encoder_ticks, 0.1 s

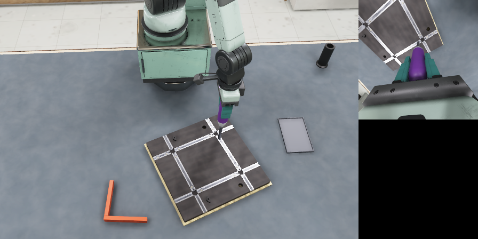R joints -21 28 8 127 -9 26 -56, 335 146 187, 0 0 -100, -100 -4 0, 34. Camera 1001 -31 1071, -58 3 -81, 5 100 0
1806,2366,2136,3488,1950,2340,1407,34

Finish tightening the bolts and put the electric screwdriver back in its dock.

1816,2319,2147,3524,1958,2354,1402,25
